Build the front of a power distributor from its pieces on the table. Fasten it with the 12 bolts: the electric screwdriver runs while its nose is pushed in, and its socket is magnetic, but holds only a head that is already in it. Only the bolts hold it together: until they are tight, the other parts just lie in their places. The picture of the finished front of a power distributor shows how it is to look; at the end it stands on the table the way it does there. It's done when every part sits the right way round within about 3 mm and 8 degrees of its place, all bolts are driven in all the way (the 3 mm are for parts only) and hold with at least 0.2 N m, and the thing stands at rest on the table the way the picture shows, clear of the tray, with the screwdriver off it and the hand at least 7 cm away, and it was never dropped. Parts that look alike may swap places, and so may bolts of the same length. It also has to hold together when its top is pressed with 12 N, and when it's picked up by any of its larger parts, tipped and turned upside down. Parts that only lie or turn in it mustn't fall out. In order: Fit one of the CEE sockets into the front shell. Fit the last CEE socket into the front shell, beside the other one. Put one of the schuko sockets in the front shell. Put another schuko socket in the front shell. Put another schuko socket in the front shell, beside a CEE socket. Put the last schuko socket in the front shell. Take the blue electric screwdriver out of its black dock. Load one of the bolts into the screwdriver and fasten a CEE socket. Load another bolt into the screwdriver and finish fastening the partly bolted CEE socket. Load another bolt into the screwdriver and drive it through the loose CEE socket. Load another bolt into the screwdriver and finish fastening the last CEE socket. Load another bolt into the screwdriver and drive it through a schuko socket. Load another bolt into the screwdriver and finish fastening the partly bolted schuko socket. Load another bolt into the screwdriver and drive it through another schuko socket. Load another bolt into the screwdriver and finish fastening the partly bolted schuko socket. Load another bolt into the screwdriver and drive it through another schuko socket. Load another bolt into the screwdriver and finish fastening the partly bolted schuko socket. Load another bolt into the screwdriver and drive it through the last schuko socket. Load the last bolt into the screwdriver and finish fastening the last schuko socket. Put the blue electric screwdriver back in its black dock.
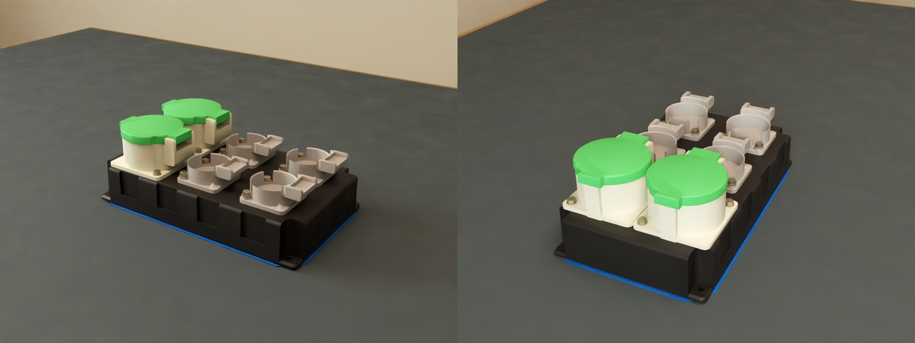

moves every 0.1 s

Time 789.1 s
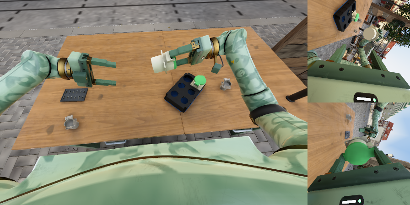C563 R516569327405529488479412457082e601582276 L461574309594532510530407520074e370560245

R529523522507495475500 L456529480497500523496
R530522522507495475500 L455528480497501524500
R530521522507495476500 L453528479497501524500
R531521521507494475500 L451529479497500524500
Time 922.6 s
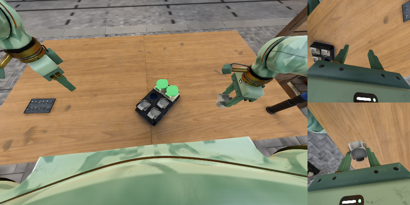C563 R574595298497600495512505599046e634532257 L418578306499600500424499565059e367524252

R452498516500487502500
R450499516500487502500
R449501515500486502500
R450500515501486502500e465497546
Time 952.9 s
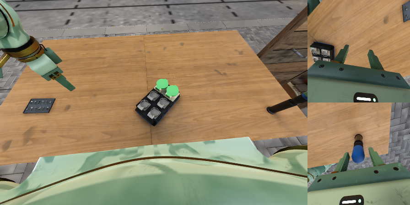C563 R674595303499600499600501510059e637532241 L418577305499600500424499565059e367524252

R501529499
R501525499
R500520499
R500513500
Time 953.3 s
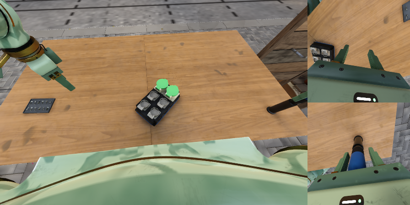C563 R674606303499600499600501510059e637533243 L418577305499600500424499565059e367524252

R500507500
hold
hold
R500499499501500500460
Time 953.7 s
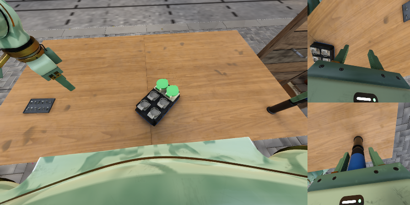C563 R674607303499600500600501510059e637534244 L418577305499600500424499565059e367524252

R500499499501500500460
R500499500500500500460
R501500500500500500490
R502500500500500499490
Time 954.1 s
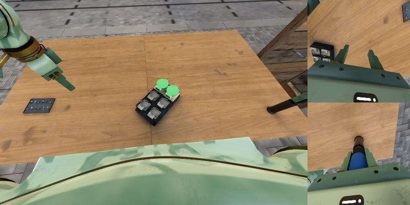C563 R674606303498600500600502510036e637533243 L418577305499600500424499565059e367524252

R502500500500500499490
hold
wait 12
R502499500
R503493500
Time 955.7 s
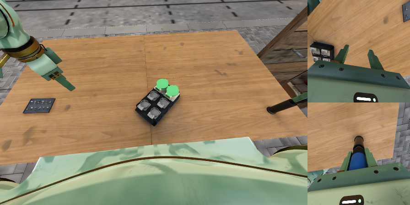C563 R674606303498600500599502510036e637533243 L418577305499600500424499565059e367524252

R502484499
R501469499
R499458499
R499453501
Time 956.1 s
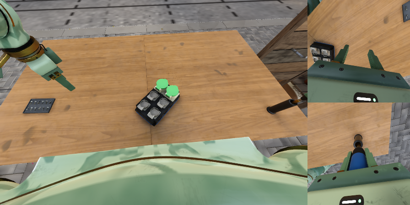C563 R674596303499600500600501510036e637532240 L418577305499600500424499565059e367524252

R500452502
R500453502
R500458501
R499467500
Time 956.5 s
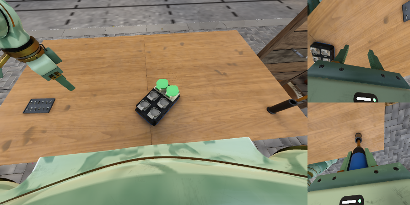C563 R674575304499600500599501510036e637531241 L418577305499600500424499565059e367524252

R499478499
R499489500
hold
R500498500
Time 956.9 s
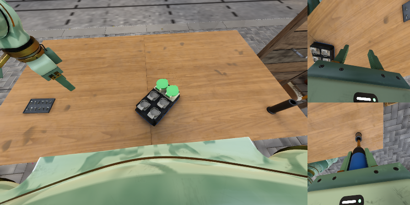C563 R674572304499600500600501510036e637530242 L418577305499600500424499565059e367524252

hold
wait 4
B500503500
B498510500
B497520500
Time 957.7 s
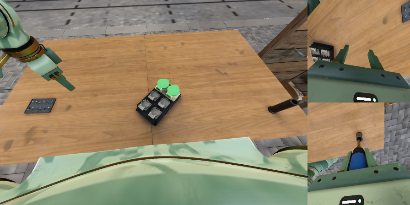C563 R674572303499600500599501510036e636530242 L417577305499600500424499565059e366524251

B495529501
B494538501
B493545501
B493550501
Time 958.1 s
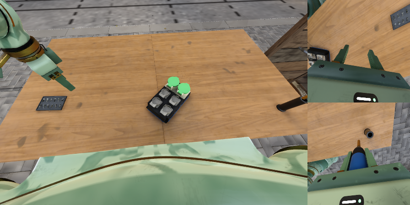C563 R674572304499600500599501510036e639530243 L418577305499600500424499565059e369524252

B492554501
B491556501
B491557502
B491555502
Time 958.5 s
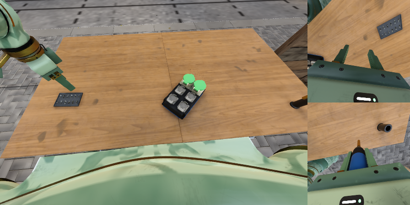C563 R674572304499600500599501510036e637530242 L418577305499600500424499565059e367524252

B492551501
B493546501
B494539501
B495531501
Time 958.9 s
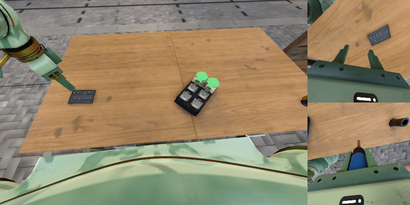C563 R674571304499600500600501510036e639530243 L418577305499600500424499565059e369524252

B497522500
B498512500
hold
hold
